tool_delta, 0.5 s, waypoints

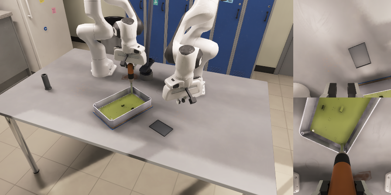R -103 650 1202, 0 100 0, -93 0 37, 36. L 171 680 894, 0 100 0, -92 0 -40, 17. Camera 880, 0 59 81, 100 1 0

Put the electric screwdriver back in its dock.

R499501500501500500464 L500500500
